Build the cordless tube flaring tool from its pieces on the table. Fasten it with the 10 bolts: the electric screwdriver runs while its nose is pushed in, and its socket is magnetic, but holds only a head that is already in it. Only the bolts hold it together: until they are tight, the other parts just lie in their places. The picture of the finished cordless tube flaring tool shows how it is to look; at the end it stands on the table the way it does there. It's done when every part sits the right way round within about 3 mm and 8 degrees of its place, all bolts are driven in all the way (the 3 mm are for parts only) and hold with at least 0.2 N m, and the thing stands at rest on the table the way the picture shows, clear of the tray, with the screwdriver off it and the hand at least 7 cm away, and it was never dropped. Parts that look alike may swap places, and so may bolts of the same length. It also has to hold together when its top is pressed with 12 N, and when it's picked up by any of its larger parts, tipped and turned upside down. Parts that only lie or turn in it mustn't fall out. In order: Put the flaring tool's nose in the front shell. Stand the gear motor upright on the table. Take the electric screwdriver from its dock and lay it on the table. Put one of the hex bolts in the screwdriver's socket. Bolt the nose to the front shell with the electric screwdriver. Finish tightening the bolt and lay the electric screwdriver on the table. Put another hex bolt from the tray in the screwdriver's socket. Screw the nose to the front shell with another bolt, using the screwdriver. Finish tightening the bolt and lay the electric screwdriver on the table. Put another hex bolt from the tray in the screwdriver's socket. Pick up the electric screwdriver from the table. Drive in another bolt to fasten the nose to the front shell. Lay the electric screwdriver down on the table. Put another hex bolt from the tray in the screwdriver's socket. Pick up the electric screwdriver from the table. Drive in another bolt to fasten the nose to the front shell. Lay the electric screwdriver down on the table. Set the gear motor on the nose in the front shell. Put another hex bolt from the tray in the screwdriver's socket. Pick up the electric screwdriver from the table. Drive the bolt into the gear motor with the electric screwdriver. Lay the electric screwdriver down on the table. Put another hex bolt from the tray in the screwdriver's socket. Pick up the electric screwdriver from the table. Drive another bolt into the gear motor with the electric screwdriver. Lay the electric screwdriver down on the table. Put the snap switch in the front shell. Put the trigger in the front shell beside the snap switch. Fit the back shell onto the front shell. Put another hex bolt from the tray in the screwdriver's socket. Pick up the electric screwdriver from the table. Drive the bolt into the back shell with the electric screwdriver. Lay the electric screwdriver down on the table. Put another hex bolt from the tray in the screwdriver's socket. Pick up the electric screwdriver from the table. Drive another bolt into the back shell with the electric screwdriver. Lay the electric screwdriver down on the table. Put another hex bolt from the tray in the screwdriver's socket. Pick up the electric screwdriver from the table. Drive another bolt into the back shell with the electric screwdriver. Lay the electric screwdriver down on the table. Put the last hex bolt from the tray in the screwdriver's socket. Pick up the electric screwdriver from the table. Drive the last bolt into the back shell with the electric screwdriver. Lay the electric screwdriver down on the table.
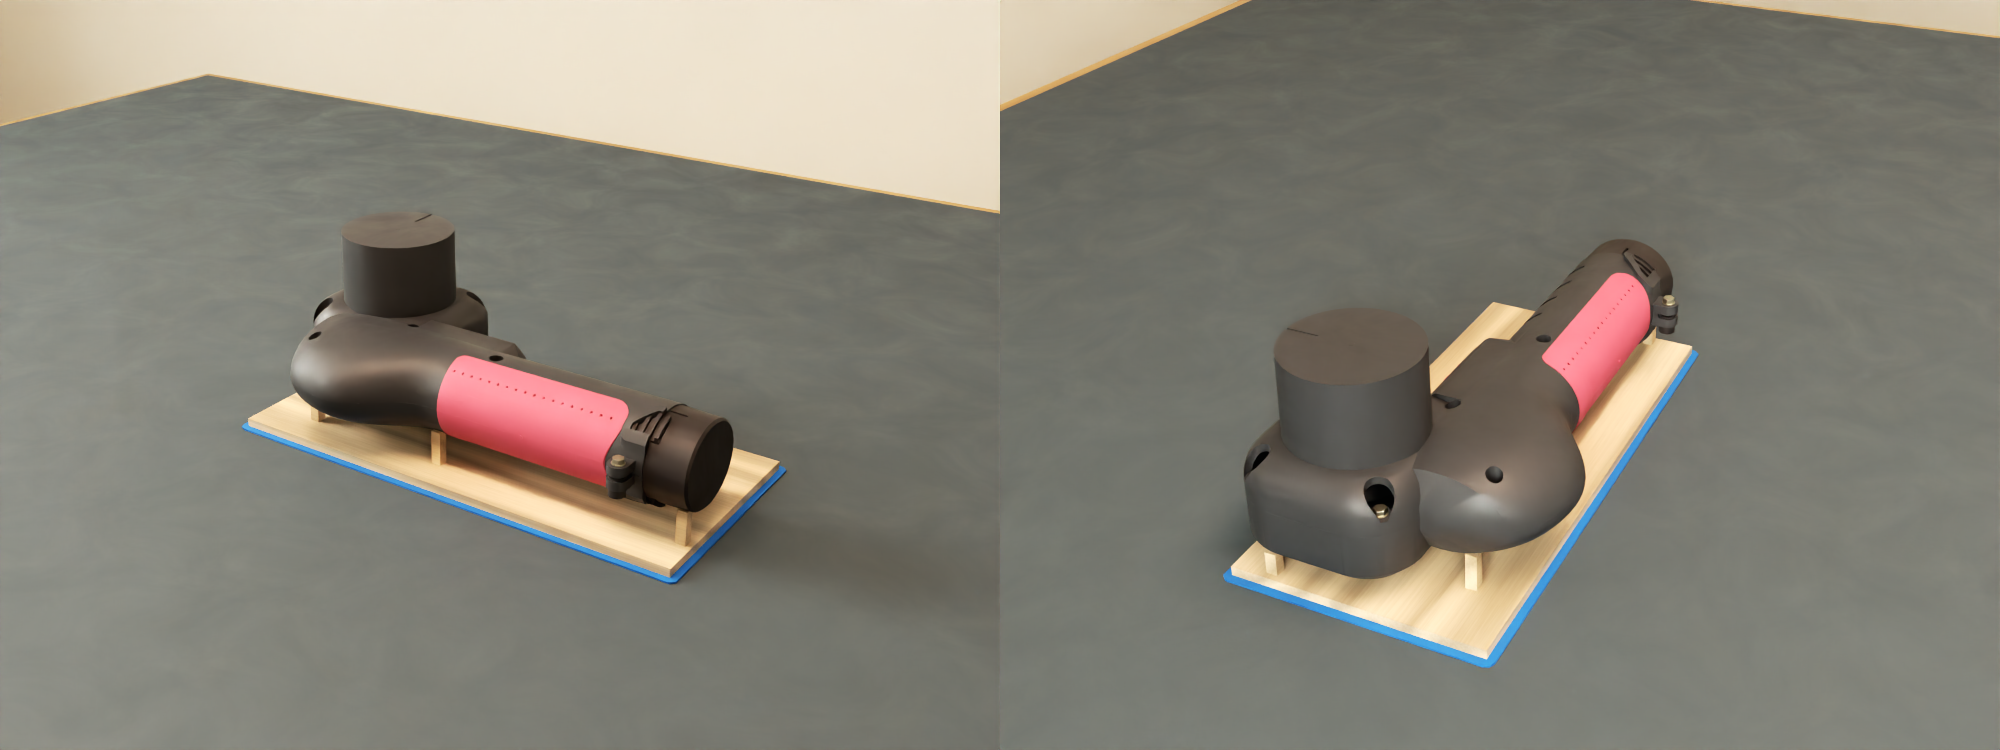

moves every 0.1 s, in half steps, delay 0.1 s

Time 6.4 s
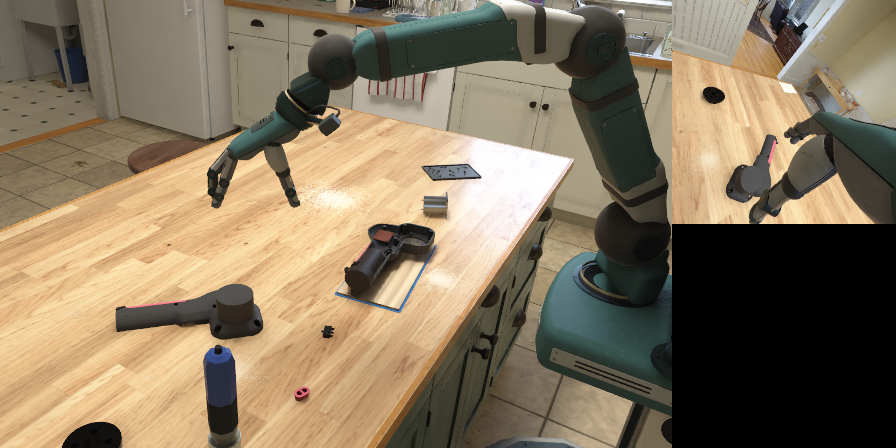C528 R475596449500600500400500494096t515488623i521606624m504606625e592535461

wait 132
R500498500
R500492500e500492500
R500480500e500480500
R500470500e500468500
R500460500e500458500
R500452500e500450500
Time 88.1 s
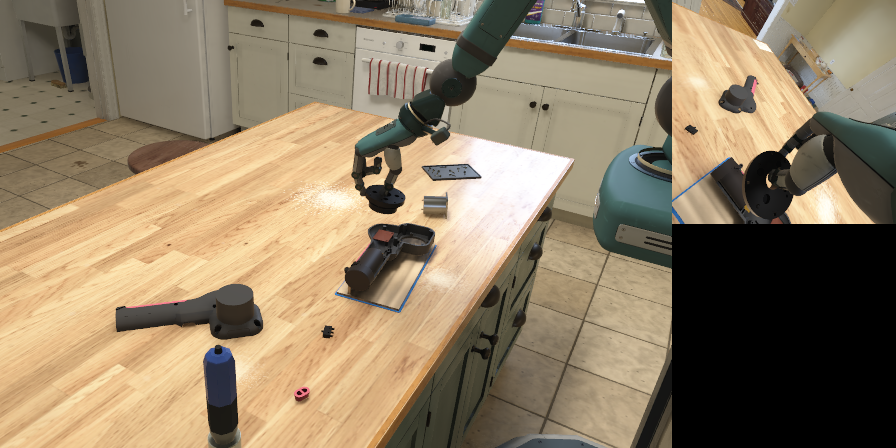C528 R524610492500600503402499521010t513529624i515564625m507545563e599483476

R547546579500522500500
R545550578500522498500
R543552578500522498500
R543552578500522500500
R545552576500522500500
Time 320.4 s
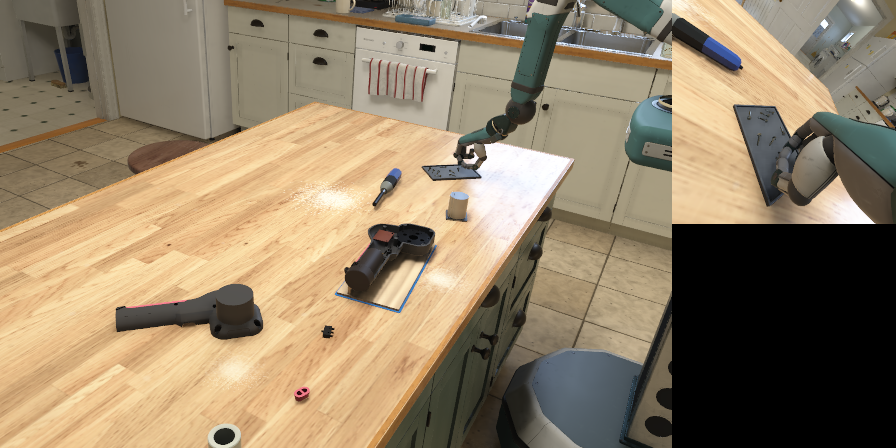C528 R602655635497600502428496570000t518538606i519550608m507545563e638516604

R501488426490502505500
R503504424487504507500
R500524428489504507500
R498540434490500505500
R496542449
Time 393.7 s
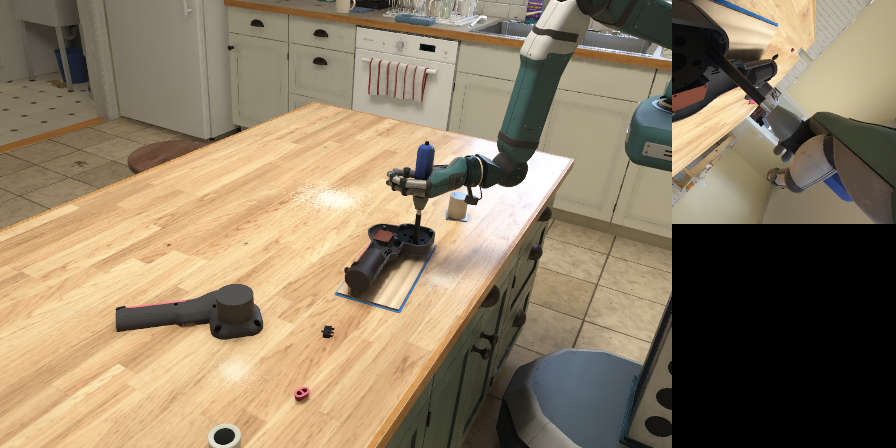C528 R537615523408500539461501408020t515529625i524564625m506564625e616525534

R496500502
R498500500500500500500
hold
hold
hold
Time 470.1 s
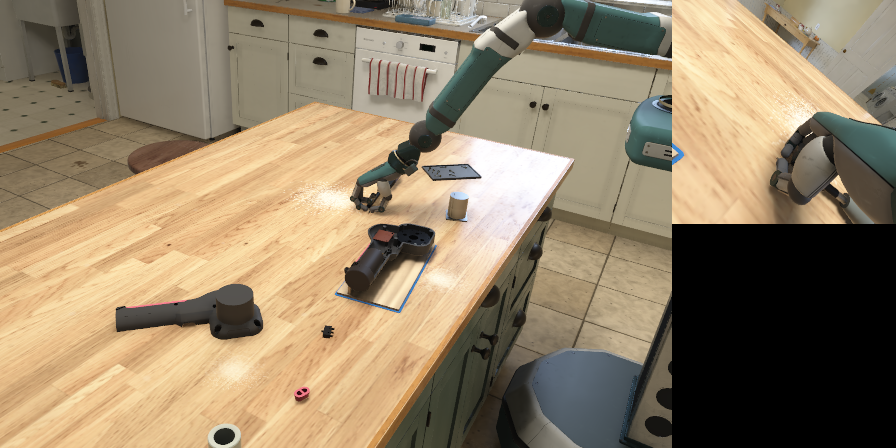C528 R529663572497599486406502533000t518538606i519556608m507543574e610539565

Rt500502500i500496500
Rt500503500
hold
Rt500499500i500499500
Rt501501499i501498499m500500498
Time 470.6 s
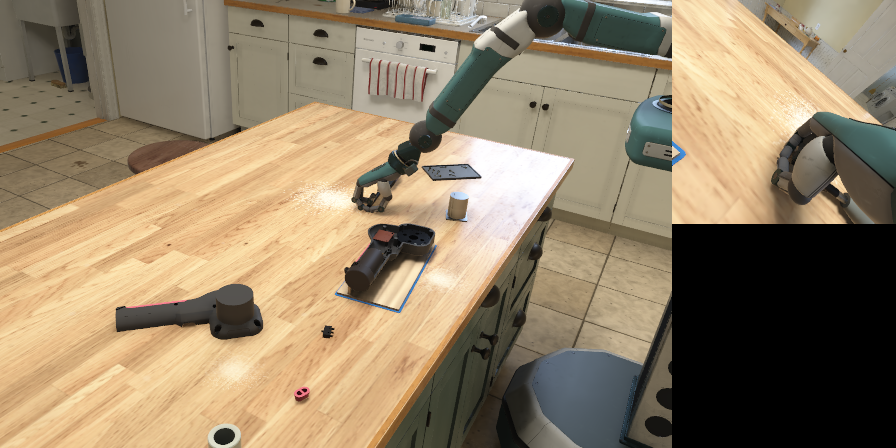C528 R529663572497599486406502533000t517539606i519553607m507544574e610539565

Ri501497499m500500497
Rt500502499m500500497
R502504498t500502499m500500497
R504502498m500500497
R502500498m500500497
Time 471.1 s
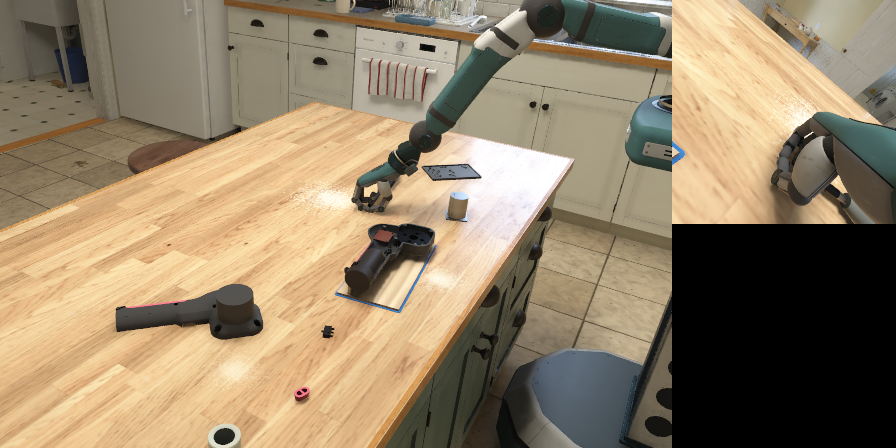C528 R529663572498599486406502533000t518539605i520552607m507544570e610539565

R502498498m500500497
R500496500m500500497
R500492500t500503499
R500486500
R500482500i500497498
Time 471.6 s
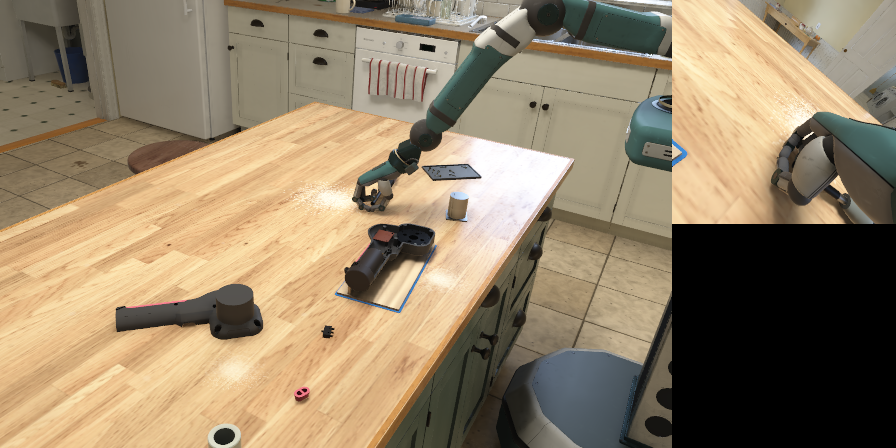C528 R529661571498599486406502533000t518539606i520552608m507544565e611538565

R500486500
hold
hold
hold
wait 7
R502484502
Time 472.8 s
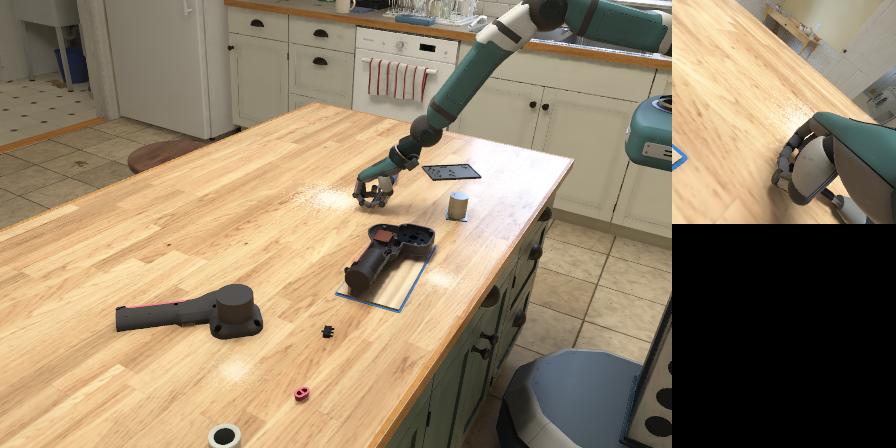C528 R529659571498599486406503533000t517539606i519552608m507544565e611536565

R502464502
R512452519502500500500
R530456545504502500500
R544468566506504501500
R552480575508504499500
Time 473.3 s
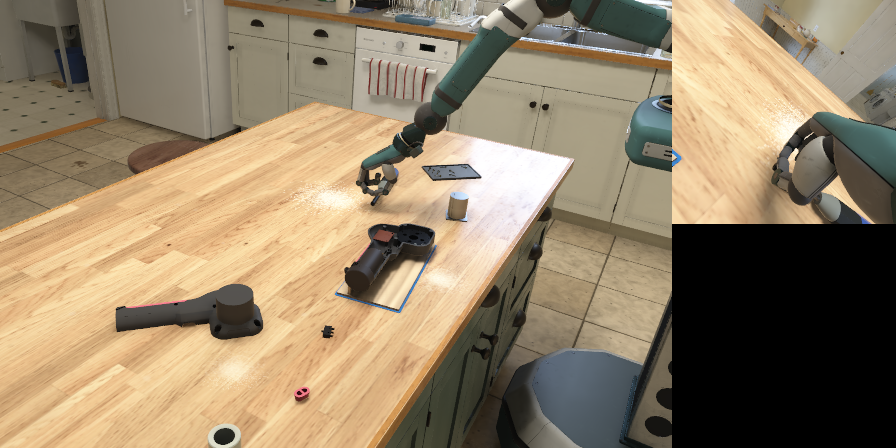C528 R533650577497599489406501534000t517539606i519552608m507544565e615526568

R550488571508504499500
R543490562506504499500
R532492547504502498500
R523494534504502498500
R514498521
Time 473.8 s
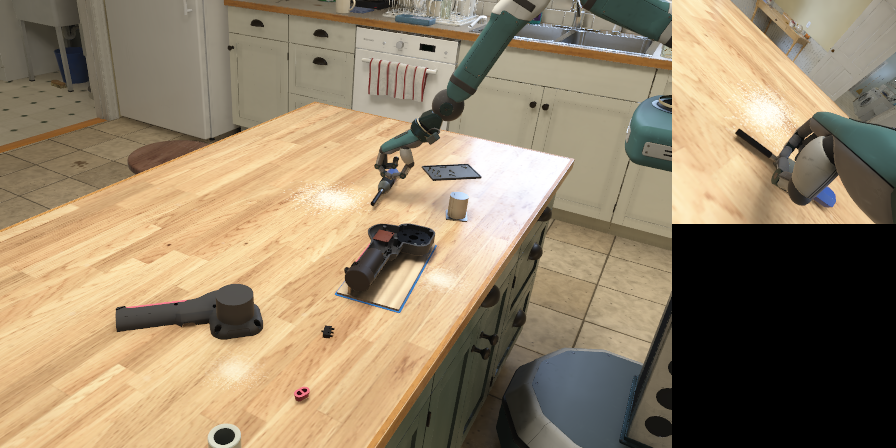C528 R544647592498600494407500537000t517539606i519552608m507544565e618521575

hold
hold
hold
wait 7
Rt501502499
hold
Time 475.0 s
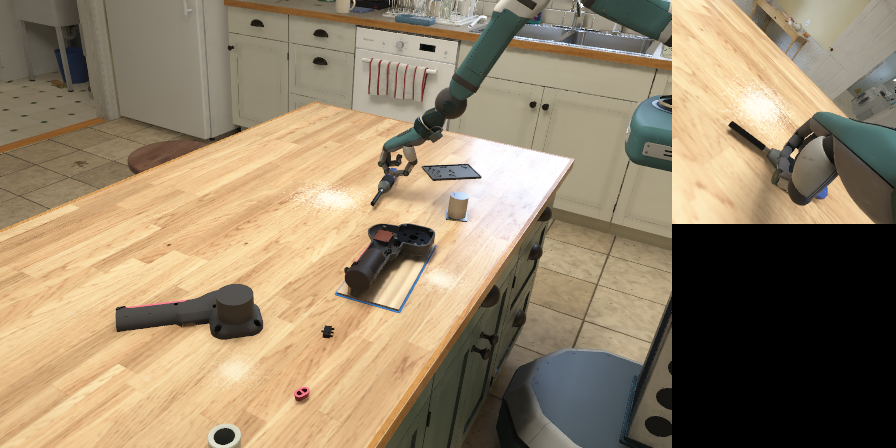C528 R545647594498600495407500537000t517539606i519552608m507544565e619520576

hold
hold
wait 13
Rt500502499
R500492498t500503499i501496497
R499472494502498504500t500504499i501495497m500501499
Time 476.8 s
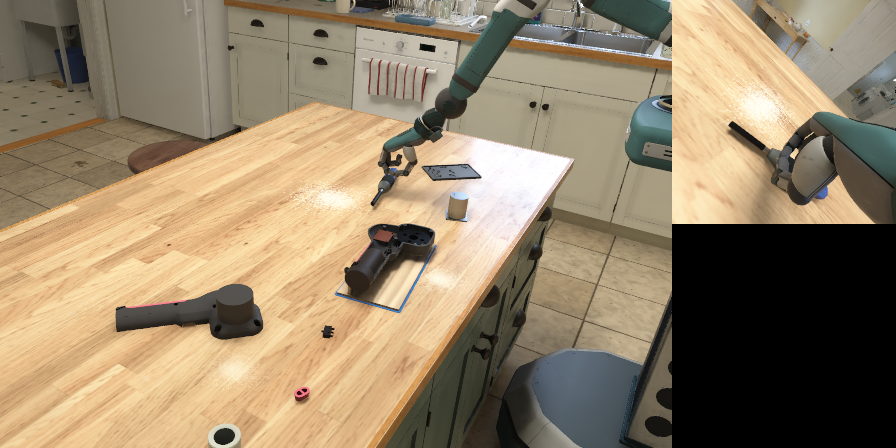C528 R545647594498600495407500537000t518539606i519552608m507544565e619520576

R494460479501498510500m500501498
R481466448502496524500
R469484421503492536500
R458494406502490542500
R456506406498490542500
